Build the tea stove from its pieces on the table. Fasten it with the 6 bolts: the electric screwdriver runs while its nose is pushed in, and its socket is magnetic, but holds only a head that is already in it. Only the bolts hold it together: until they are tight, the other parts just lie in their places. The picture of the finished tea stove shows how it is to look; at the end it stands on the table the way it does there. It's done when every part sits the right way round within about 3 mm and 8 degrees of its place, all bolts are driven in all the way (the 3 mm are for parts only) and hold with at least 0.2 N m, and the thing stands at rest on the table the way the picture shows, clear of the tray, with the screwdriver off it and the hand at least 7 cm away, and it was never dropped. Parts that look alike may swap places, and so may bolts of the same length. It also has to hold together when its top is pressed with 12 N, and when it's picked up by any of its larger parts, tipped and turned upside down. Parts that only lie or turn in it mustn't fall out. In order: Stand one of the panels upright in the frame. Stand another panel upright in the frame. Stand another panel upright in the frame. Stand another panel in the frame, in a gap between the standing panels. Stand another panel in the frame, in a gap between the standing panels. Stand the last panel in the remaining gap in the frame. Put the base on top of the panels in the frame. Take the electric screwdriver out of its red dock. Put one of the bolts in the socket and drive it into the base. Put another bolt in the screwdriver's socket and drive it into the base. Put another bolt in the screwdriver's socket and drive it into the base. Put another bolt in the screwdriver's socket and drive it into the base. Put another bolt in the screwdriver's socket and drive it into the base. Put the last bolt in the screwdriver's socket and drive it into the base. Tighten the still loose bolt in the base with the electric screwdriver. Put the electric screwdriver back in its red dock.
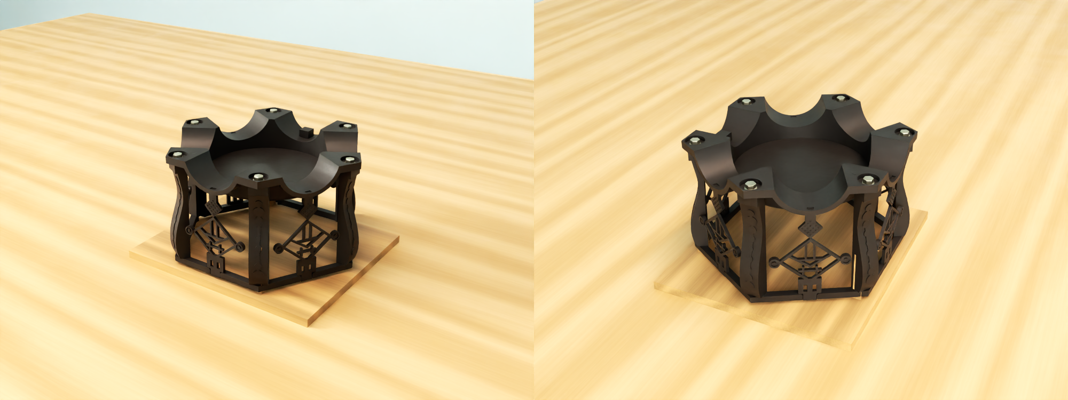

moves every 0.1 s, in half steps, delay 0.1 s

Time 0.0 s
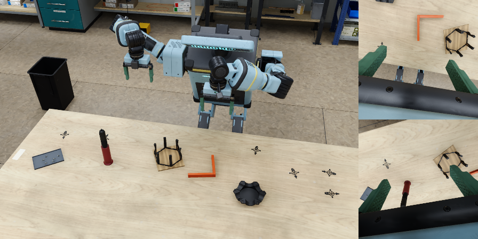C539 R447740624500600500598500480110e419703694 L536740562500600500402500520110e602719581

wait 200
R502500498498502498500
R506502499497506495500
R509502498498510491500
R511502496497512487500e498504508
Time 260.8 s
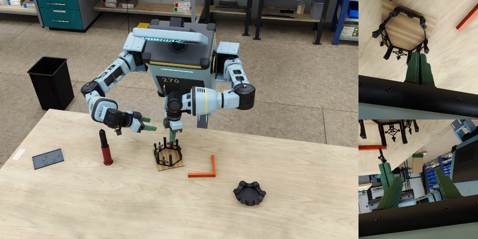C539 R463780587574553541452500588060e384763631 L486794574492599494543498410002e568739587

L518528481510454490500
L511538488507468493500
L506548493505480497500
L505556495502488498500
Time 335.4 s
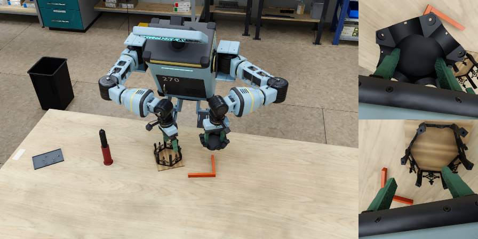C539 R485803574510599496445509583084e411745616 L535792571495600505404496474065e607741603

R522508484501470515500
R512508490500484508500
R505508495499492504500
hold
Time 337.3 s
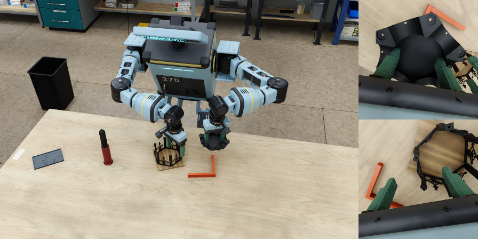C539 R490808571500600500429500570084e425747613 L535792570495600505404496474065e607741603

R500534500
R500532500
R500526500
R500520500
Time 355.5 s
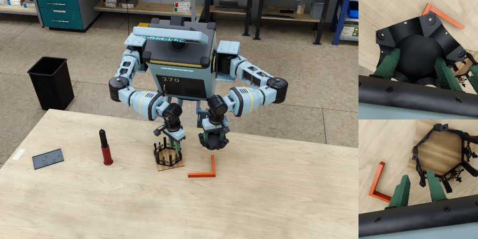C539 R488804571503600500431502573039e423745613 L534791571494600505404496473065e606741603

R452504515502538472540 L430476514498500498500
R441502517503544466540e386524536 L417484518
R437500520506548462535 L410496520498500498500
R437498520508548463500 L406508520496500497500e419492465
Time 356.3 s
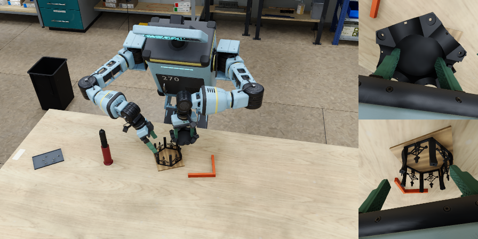C539 R463805579550586492496512599110e381757633 L498792578498600502404499473065e577739589

R446496515515532468500 L424544513498500498500
R461498510511522478500 L436548511e435516491
R476500505507514487500e476508526 L453544511498500500500
L474530507
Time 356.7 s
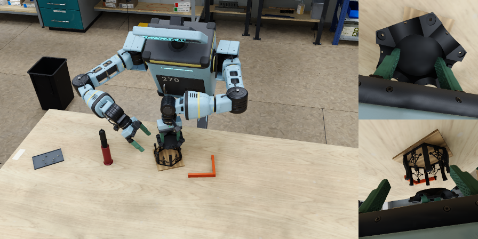C539 R453805582565575487519500598110e368763648 L482803582500600502404501473065e560743587

L487512503
L498508502
R500500500 L498500500
hold
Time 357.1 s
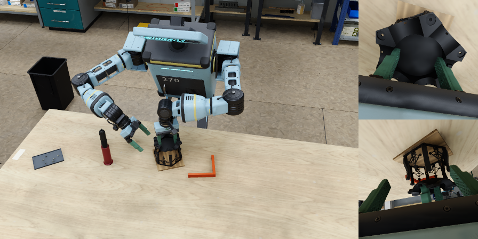C539 R453804582566574487520500598110e367763649 L480806582500600501404500473065e556745587

hold
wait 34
L500498500
L500500498503500505500
L498506498505502507500
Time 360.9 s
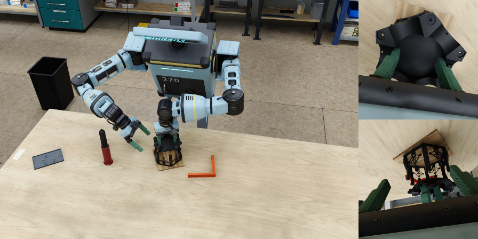C539 R453804582565574487520500598110e367763649 L479806582500600501404500473065e556745587

L499512496507502507500
L498516498505500505500
L500518500
L500514500
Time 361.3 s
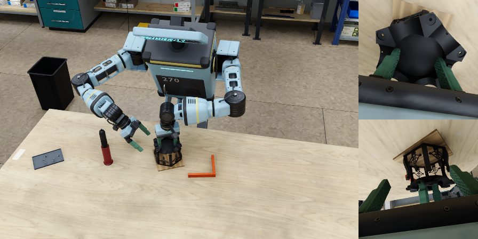C539 R453804582565574487520500598110e367763649 L479809581495600505404497474065e558749587

L502508500
hold
L500500502
hold
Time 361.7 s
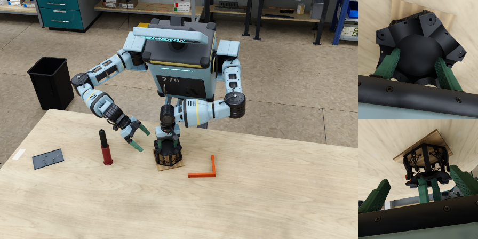C539 R453804582565574487520500598110e367763649 L479812582495600505404496474065e558750587

hold
L500496500
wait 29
L500498500
L500500500
hold
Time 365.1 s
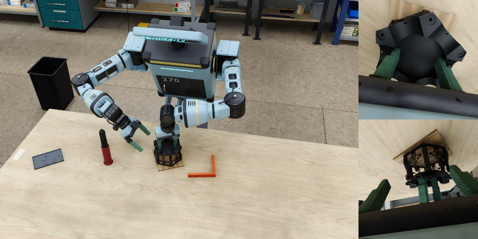C539 R453804582565574487520500598110e367763649 L479812582495600505404496474065e558750587

L500500500
L500500500
L500500500
L500500500
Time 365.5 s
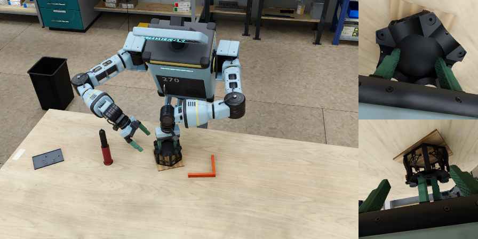C539 R453804582565574487520500598110e367763649 L479813582495600505404496474065e558751587

hold
hold
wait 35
L502498502498500500500
L500500502496500497500
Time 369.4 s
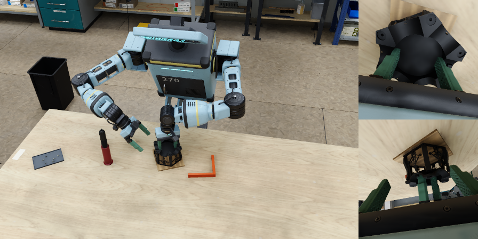C539 R453804582565574487520500598110e367763649 L479813582495600505404496474065e558751587

L498500502497500495500
L498502500495500495500
L500504498495500495500
L502504500496500497500
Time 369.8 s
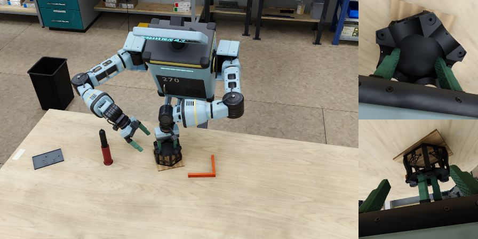C539 R453804582565574487520500598110e367763649 L479813582498600502404499474065e556750587

hold
L500502500498500500500
hold
hold
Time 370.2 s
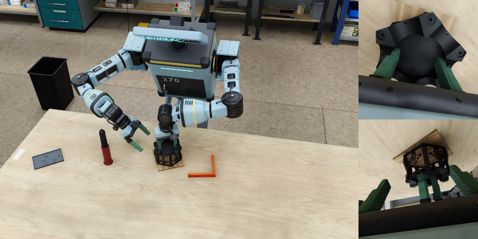C539 R453804582565574487520500598110e367763649 L479814582500600500404500474065e555750587

hold
hold
hold
hold
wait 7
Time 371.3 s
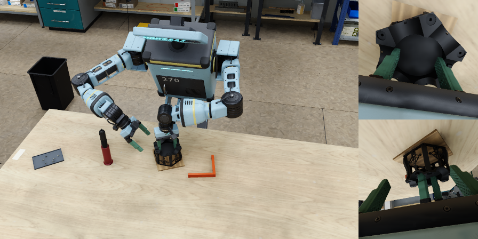C539 R453804582565574487520500598110e367763649 L479814582500600500403500474065e555750587

hold
L500502500
hold
hold
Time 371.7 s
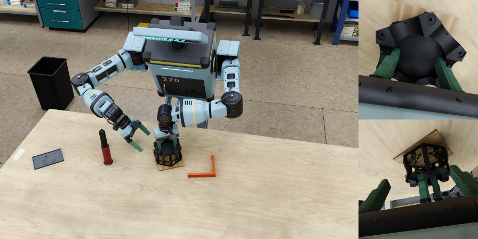C539 R453804582565574487520500598110e367763649 L479814582501600500403501474065e555750587

hold
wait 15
L500500500
L500498500
L498496500500500502500
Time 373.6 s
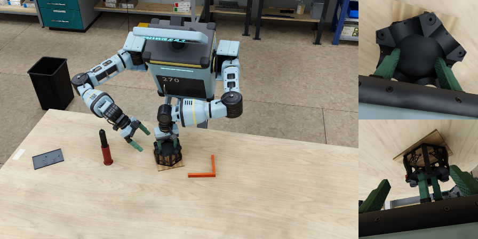C539 R453804582565574487520500598110e367763649 L479814582501600500403501474065e555750587

L498494500501500504500
L500490500505500507500
L502488500506500509500
L500488500507500507500
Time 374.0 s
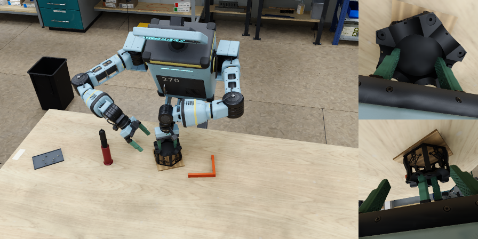C539 R453804582565574487520500598110e367763649 L479813582497600503404498474065e557750587

L500492500503500505500
L500494500
L500496500
hold
hold
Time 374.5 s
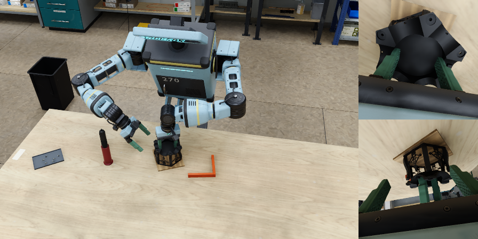C539 R453804582565574487520500598110e367763649 L479812582494600505404496474065e559750587

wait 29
L500498500
L500500502
L500502502
hold
L500498500
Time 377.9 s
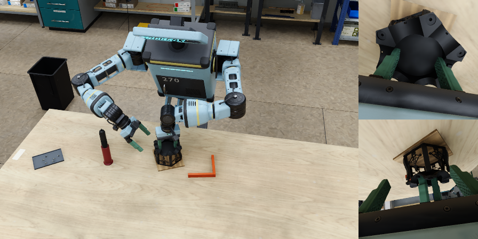C539 R453804582565574487520500598110e367763649 L479812582494600505404496474065e559751587

L500498500
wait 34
L500498500
L500498500500500498500
L500498502498500498500
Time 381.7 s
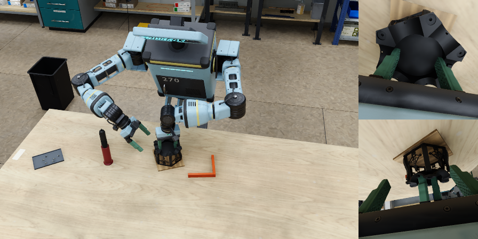C539 R453804582565574487520500598110e367763649 L479813582494600505404496474065e559751587

L498500502495500497500
L500500500495500495500
L500500500495500495500
L500502498495500495500
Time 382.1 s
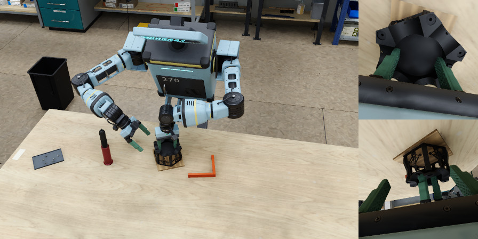C539 R453804582565574487520500598110e367763649 L479813582498600502404498474065e557750587

hold
L500500500498500498500
hold
hold
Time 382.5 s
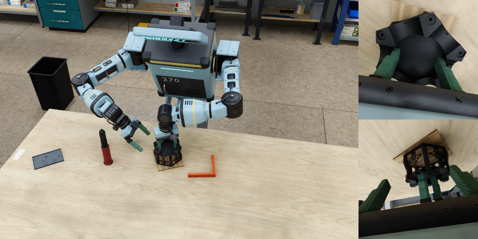C539 R453804582565574487520500598110e367763649 L479814582500600500403500474065e555750587

hold
hold
hold
hold
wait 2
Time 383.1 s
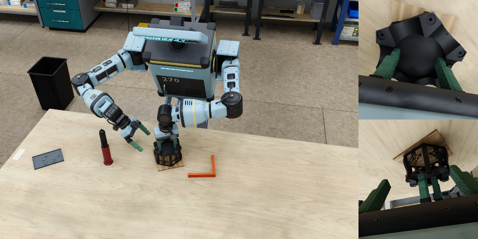C539 R453804582565574487520500598110e367763649 L479814582500600500403500474065e555750587

hold
hold
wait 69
L500498500500498500500
hold
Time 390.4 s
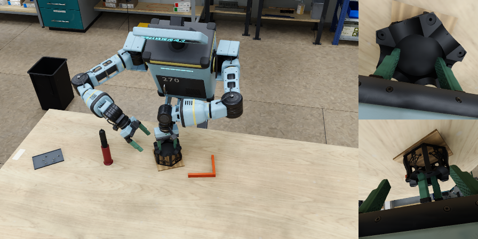C539 R453804582565574487520500598110e367763649 L479814582500600499404500474065e555750587

L500496502
hold
L500496500500500498500
L500496500500500498490
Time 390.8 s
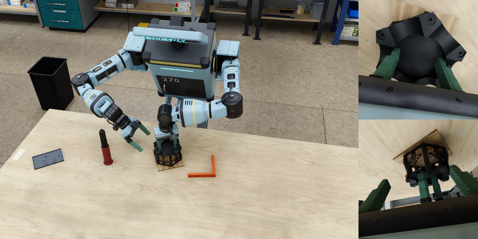C539 R453804582565574487520500598110e367763649 L479814582500600500404500473065e555750587

L500496500500500500490
L500498500500500500496
hold
hold
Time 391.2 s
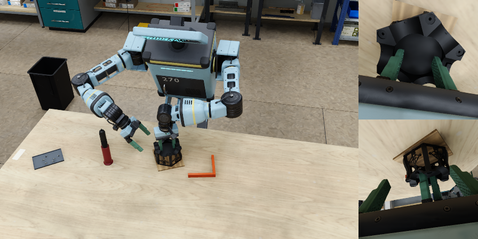C539 R453804582565574487520500598110e367763649 L479813582501600500404501473052e555750587

L502496500
L502488500
L500470500
L498456500
